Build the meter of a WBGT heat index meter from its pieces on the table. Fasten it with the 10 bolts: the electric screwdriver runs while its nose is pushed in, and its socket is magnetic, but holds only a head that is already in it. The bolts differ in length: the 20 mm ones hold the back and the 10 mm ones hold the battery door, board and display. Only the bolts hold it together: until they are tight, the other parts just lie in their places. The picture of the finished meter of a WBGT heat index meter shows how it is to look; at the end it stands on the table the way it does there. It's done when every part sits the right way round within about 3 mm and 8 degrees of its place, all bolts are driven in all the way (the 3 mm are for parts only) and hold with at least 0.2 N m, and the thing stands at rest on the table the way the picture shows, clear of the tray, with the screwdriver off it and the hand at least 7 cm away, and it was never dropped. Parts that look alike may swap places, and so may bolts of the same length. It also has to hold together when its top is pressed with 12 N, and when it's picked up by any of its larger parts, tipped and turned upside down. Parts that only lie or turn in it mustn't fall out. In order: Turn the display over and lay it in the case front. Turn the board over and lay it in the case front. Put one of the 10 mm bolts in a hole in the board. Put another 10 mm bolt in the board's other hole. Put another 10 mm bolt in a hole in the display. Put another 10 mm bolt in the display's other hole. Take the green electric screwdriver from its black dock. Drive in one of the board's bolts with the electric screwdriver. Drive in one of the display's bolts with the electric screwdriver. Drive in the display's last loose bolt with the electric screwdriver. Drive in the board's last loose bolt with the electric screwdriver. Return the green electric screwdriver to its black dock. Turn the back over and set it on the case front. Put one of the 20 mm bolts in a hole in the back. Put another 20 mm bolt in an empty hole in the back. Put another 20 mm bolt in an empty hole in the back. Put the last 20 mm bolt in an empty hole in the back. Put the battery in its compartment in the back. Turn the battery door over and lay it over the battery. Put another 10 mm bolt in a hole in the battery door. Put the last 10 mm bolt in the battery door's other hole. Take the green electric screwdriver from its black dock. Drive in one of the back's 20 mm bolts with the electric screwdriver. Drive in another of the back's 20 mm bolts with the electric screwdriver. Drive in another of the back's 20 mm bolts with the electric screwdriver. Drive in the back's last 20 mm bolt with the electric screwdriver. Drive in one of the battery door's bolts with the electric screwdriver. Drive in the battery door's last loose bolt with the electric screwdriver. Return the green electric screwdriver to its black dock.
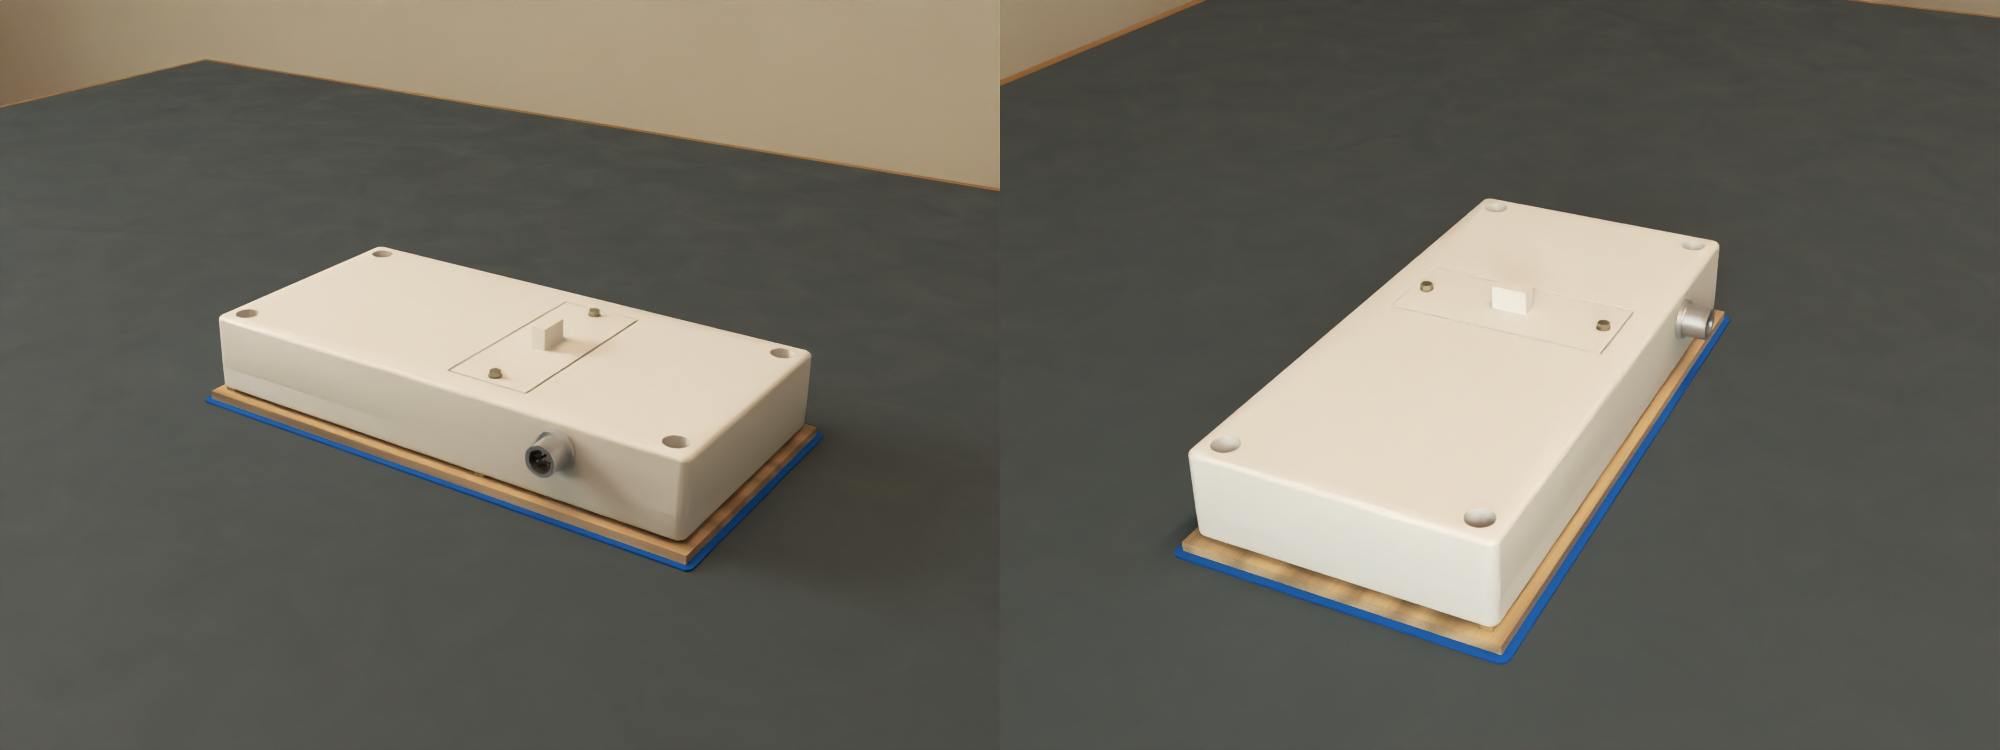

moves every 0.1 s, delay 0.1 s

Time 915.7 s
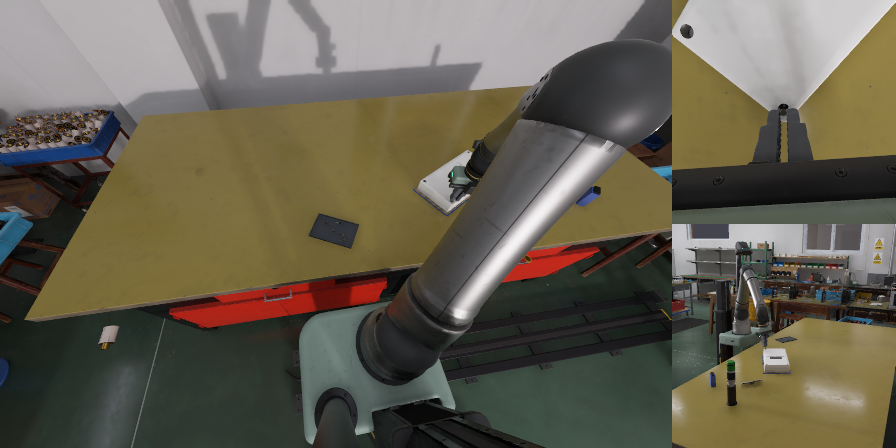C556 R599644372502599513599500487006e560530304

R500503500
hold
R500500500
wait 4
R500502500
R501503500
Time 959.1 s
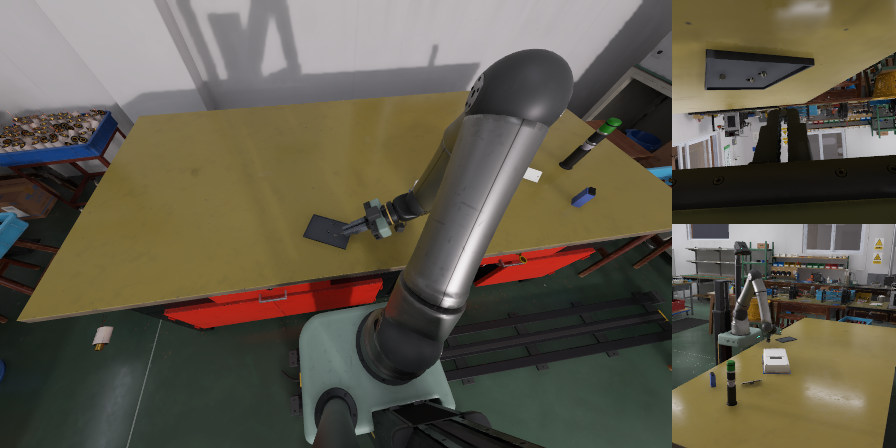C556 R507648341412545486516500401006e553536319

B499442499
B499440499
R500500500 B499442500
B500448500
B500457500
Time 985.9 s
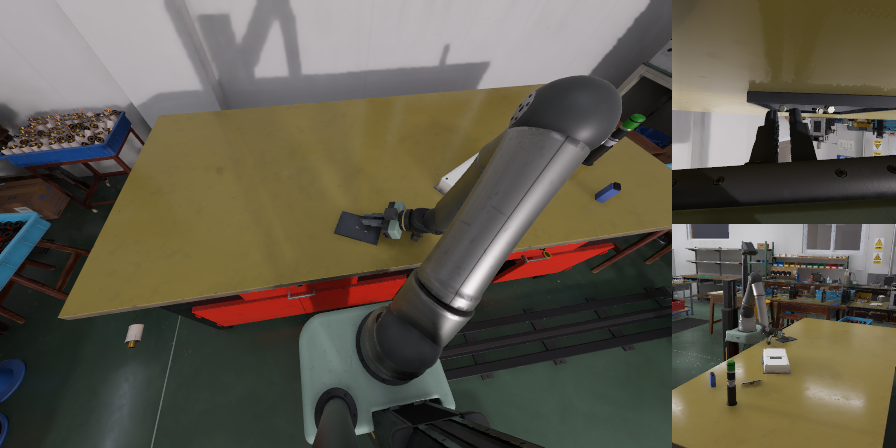C556 R524658359419547535466512407010e570542317

R500502500
R500502500
R500502500
hold
hold
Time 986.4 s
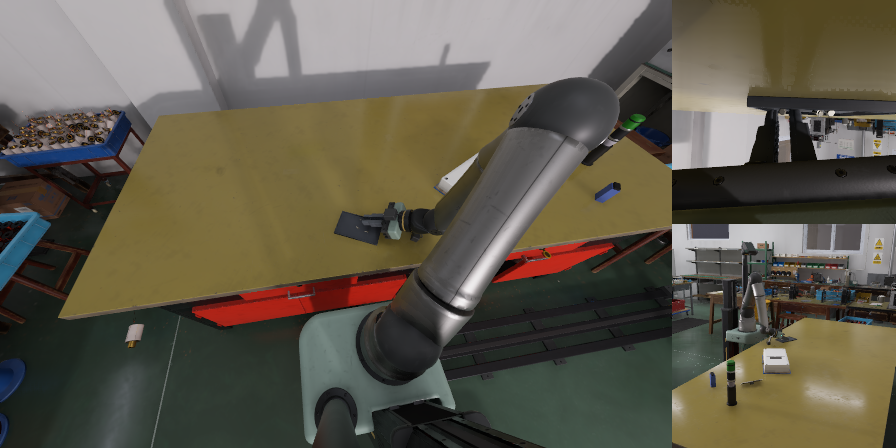C556 R524659360419547535466512407010e571543318

hold
hold
hold
Re494500504
hold
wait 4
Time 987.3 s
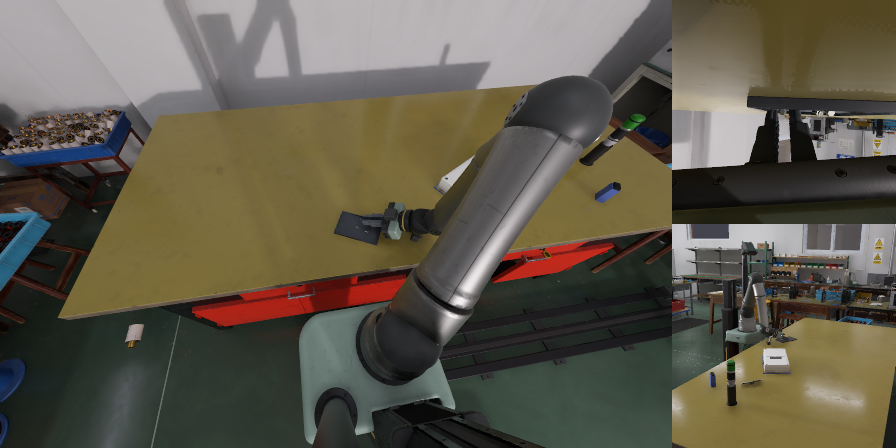C556 R524659360419547535466512407010e570543319

R500502500500500500490
hold
R500501499
R500501499499500499500
hold
hold
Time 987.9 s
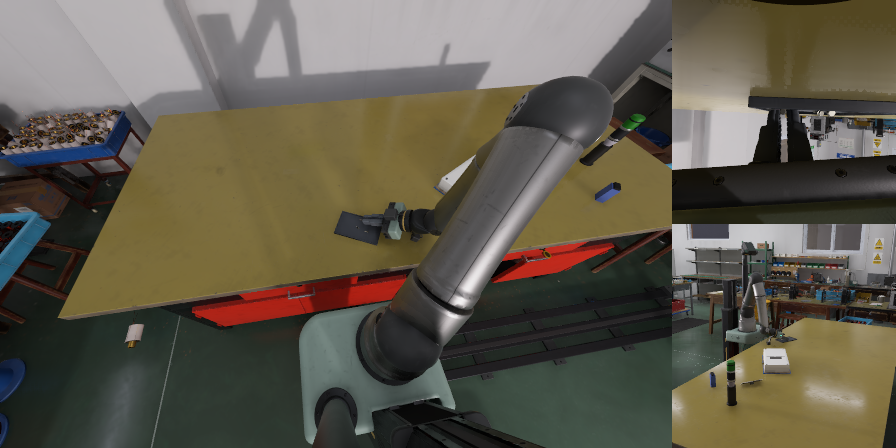C556 R524659360419547535466512407006e570543319

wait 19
R500501500
R499496500
R499490500
R499479500
R500470501
R501465500
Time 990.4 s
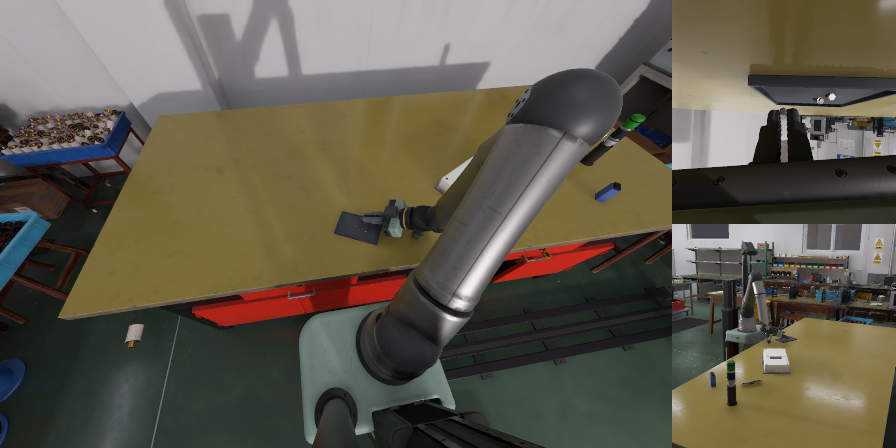C556 R524652360419547535466512407006e564536312

R501464498
R500469498
R500476500
R500486501
hold
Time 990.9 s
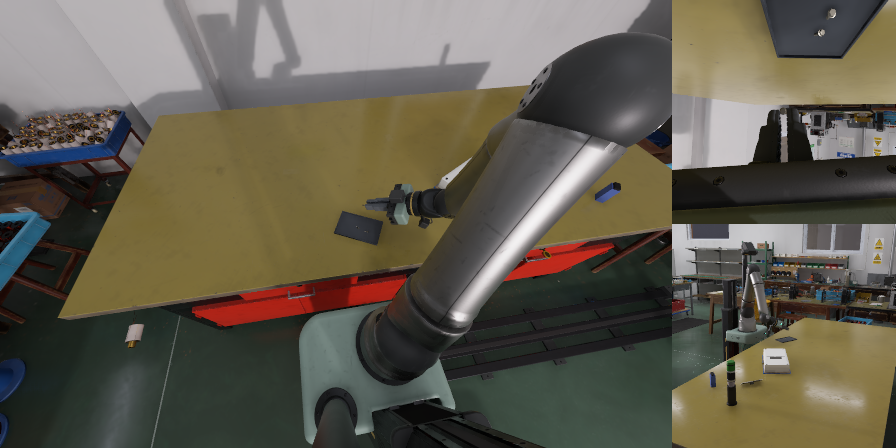C556 R524637359419547535466512407006e557528301

R500500500
hold
hold
hold
B499495500
B499486500
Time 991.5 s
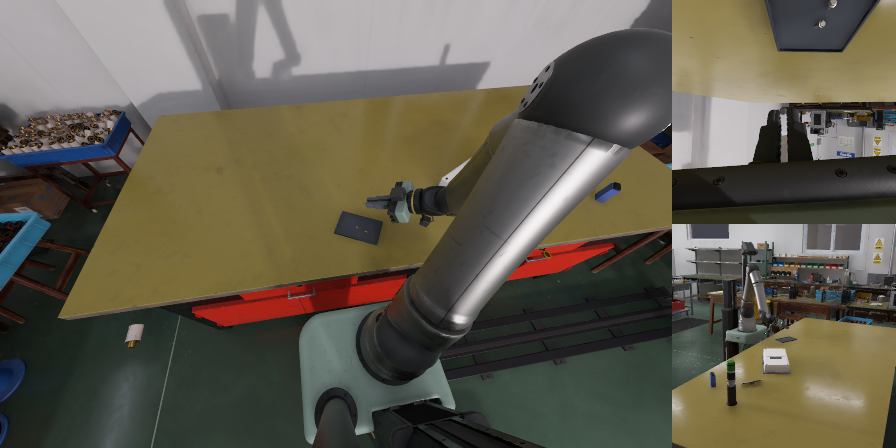C556 R524635359419547535466512407006e556527300

B500475500
B500466500
B500458500
B500450500
B500444500
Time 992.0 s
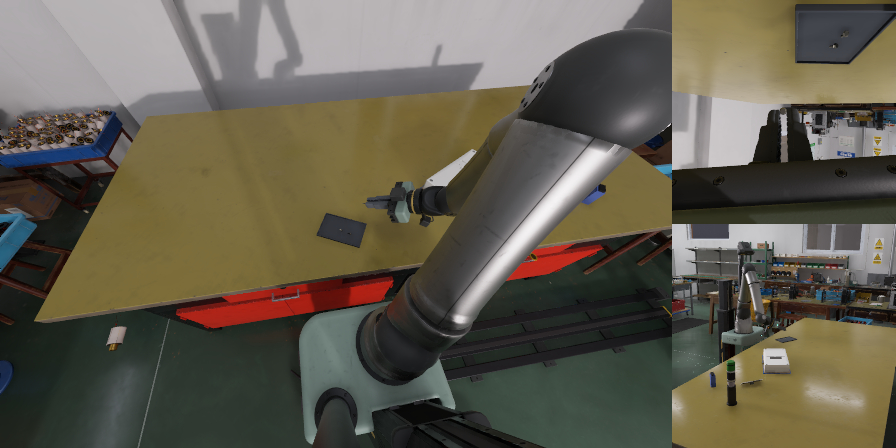C556 R524635359419547535466512407006e553527300

B499439499
B499436499
B500433500
B500433500
B500433500
